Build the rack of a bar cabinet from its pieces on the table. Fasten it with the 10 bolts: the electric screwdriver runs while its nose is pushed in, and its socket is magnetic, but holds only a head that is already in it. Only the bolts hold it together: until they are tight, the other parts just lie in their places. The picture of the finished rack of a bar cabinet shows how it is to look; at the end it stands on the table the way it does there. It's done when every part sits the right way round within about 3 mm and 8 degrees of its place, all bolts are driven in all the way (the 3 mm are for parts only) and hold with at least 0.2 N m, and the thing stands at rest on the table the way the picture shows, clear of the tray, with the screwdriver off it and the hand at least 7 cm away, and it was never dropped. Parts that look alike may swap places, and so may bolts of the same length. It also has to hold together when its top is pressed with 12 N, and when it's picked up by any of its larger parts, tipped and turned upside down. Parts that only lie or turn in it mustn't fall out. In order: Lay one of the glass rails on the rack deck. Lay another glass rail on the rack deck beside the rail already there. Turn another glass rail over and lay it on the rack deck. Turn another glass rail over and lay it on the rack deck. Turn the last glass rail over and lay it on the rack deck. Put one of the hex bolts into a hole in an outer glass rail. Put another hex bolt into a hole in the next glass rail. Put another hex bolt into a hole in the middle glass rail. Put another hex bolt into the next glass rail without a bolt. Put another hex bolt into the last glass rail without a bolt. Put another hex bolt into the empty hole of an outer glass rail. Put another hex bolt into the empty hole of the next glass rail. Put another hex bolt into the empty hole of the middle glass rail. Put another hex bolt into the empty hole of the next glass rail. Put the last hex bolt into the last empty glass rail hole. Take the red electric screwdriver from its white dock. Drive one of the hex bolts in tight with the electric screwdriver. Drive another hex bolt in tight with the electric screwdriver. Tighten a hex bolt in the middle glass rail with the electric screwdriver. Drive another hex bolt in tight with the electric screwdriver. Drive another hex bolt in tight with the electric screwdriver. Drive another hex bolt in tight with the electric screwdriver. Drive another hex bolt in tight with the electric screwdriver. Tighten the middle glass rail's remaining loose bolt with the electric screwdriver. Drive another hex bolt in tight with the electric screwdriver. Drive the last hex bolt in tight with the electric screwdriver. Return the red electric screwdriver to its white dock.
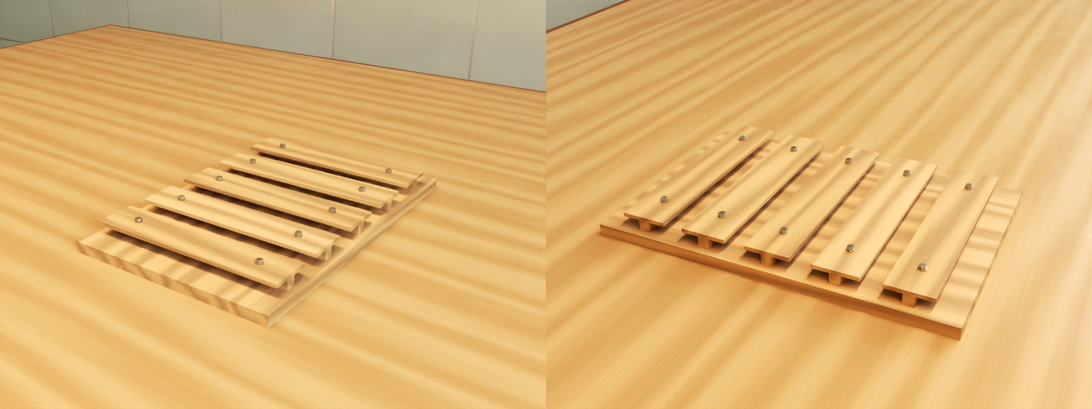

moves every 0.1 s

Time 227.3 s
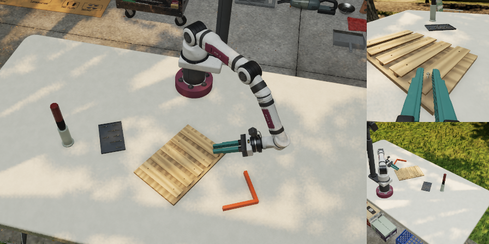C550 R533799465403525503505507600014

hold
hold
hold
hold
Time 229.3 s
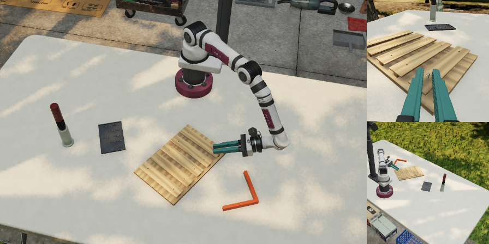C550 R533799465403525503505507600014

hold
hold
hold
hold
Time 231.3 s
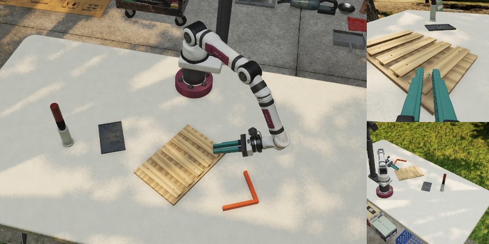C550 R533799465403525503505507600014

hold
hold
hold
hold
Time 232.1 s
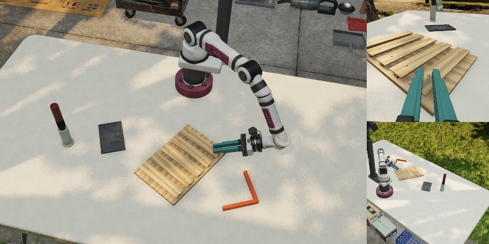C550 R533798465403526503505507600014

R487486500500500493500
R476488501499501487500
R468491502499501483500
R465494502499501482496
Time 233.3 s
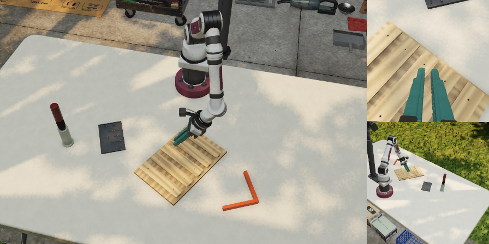C550 R494792468444583501512507599010

R464502503499500481500
R464503503499500482500
R464504502498500482500
R463504502498501482500
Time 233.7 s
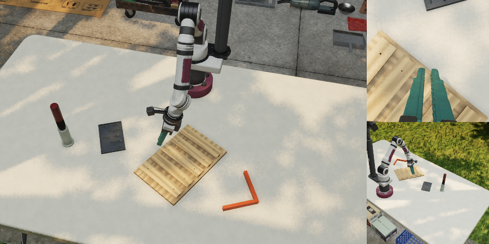C550 R478793469470595499514505599010

R463503503498501482500
R464503503498500482500
R464504502498500482500
R465506501498500482500
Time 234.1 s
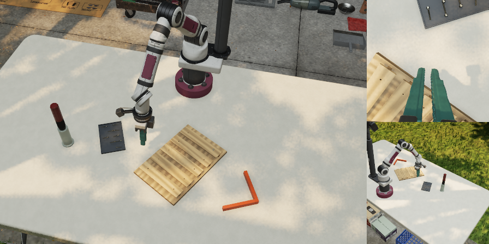C550 R463795470497600497516504599010

R465507501498499482500
R466507502498499482500
R466507502498500482500
R468508502498500483500
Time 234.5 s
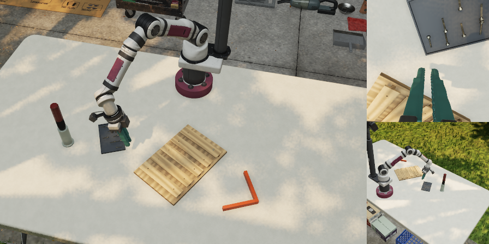C550 R448797471524597494517502599010

R473509502499500486500
R480510501499500490500
R488510501499500495500
R494509500499500498500
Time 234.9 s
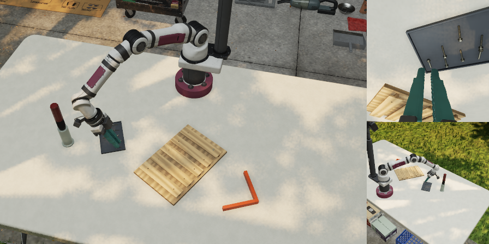C550 R439801471539592493517500599010

hold
hold
hold
R500500500
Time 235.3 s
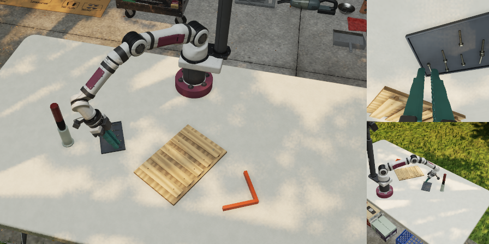C550 R438802471540591492517501599010

hold
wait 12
R500502501
R499504501501499500500
R499505501
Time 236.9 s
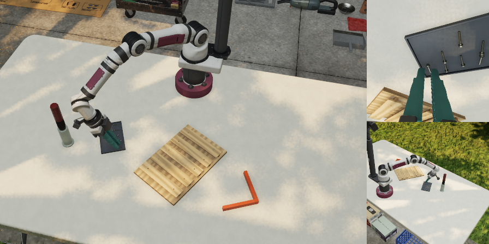C550 R438803472540591493517500599010

R500504501500499500500
R500503501
R500501502
R500501502
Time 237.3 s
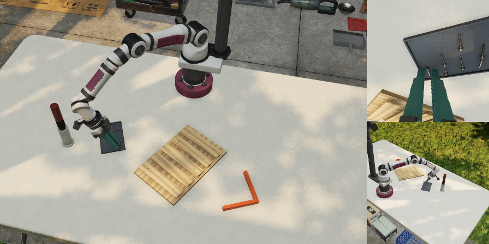C550 R438805472540591493516500599010

R500500502
R500500502
R500501502
R500502501
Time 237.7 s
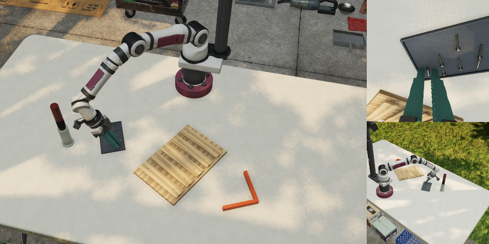C550 R438805473540592493516501599010

R500502501
R500502500
R500501500
hold
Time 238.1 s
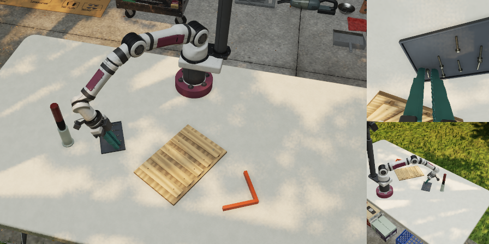C550 R438805473540591493516500599010

R500500500500500500490
hold
hold
hold
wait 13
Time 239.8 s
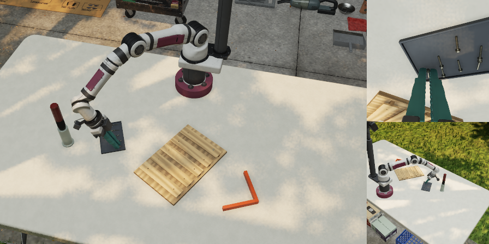C550 R438806473540591493516500599006

R501495500
R502489499500500501500
R509485497501500505500
R519484495502501509500
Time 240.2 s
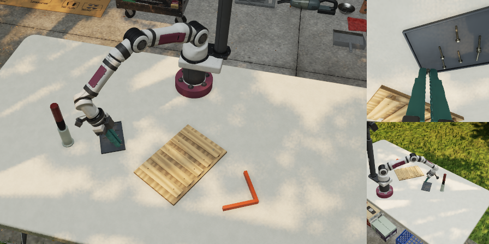C550 R440801472535593494516501599006

R528484493503502514500
R534485492503502517500
R537488491504502518500
R537490491504503518500
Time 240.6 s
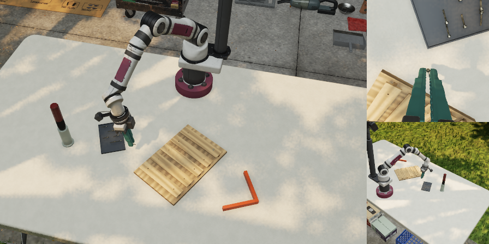C550 R455795469511599497520500598006

R537492491504503518500
R537494492503502517500
R537494493503502517500
R537493493503503518500
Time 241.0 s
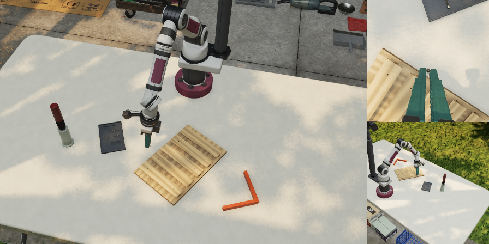C550 R471792465484599502522502597006

R538493493503503518500
R539495494503503518500
R538497494503503518500
R537498492503503518500
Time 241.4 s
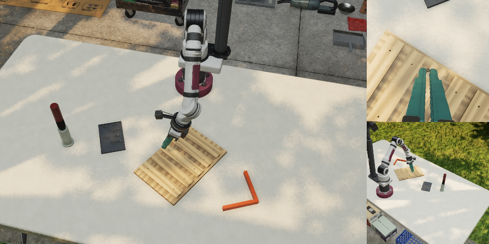C550 R485790463461592507525503597006

R538498491503503518500
R538498492503503518500
R538499492503503518500
R538501491503503518500
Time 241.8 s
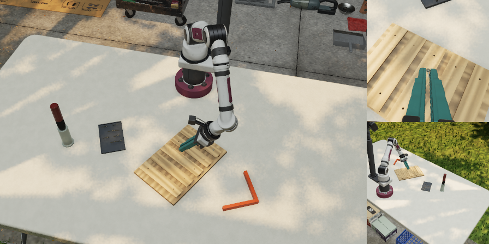C550 R504789459436575514528507596006

R538503491504503518500
R538505491504502518500
R536507492503502516500
R530508493502502514500
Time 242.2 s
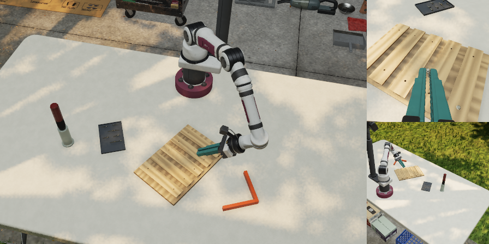C550 R520791455420556520530509595006

R520509494501501510500
R511511496501500506500
R505510498
R501508499
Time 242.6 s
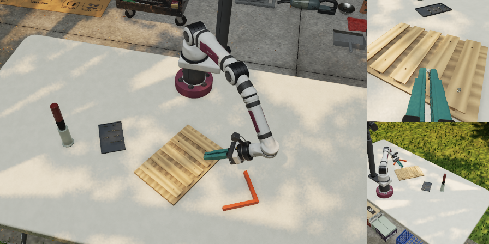C550 R524795454416549521529511595006

hold
R499502500
hold
hold
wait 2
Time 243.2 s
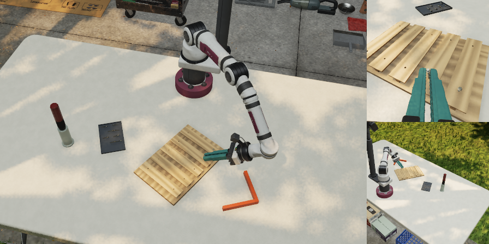C550 R524796454416550521529510595006

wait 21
R500502500
R500503500
R500504500
R500503500
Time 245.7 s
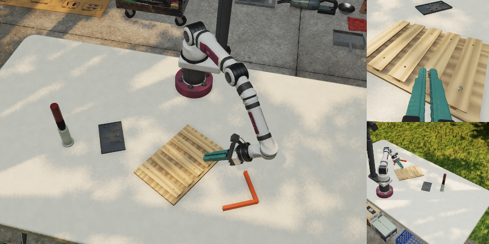C550 R524797454416550521529510595006

R499502500
R499502501
hold
R501502500
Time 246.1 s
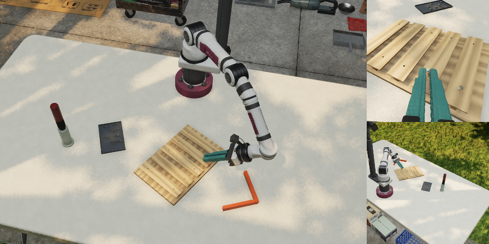C550 R524798454416550521529511595006

R500503500
R500503500
hold
R500500500500501500515
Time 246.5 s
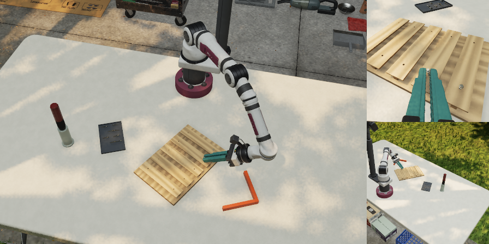C550 R524799454416550521529510595006

R500500500500501500508
hold
hold
hold
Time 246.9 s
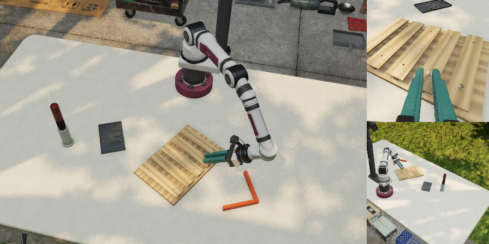C550 R524799454416550521530510595014

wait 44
R500499500
R500493500
R498487500499501500500
R490485503494505501500
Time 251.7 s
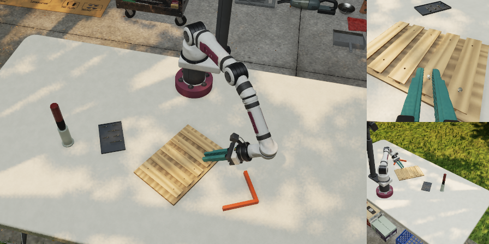C550 R523795454416550522531512594014

R481488507489510501500
R477493509487513500500
R477496509486515500500
R477497510486515500500
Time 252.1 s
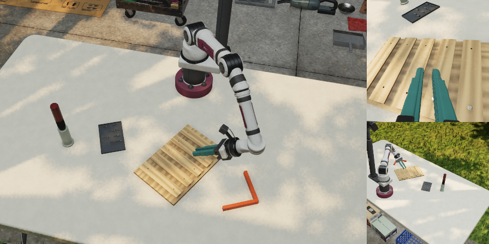C550 R515793457420554526546527585014

R476498511486514500500
R476498511486514501500
R477498510486514501500
R478498509486514500500
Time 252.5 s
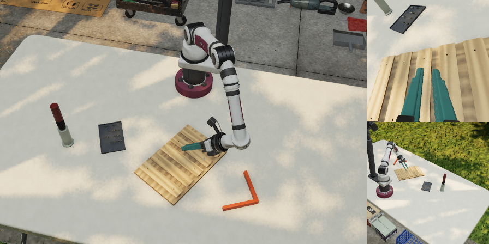C550 R504792462426560530563545564014

R478499509486514500500
R477500509486514501500
R476500509486514501500
R476500510487514500500
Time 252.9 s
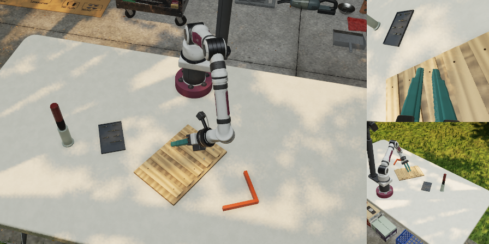C550 R494792466432566532573556539014

R477500510486514500500
R478501510486514500500
R478501509486514501500
R477501509487514501500
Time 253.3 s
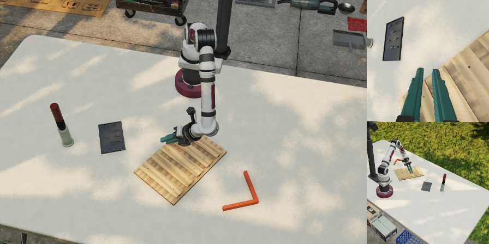C550 R484792470438572531578562511014

R477501509486513500500
R476501509486513500500
R476500509486514501500
R477500510486514501500
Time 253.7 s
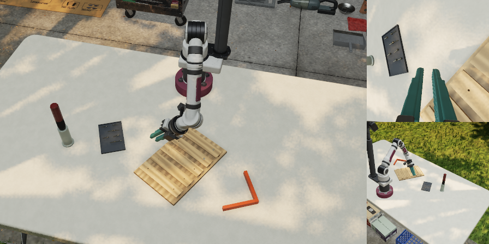C550 R474793474444578527577562482014

R477501509486514500500
R477502509486513500500
R477502510486514501500
R476501510486514501500
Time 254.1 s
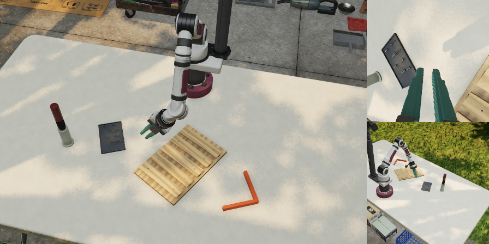C550 R464794479448583522570555455014

R476501509487514501500
R477501509486513501500
R478502509486513501500
R477503509486514500500
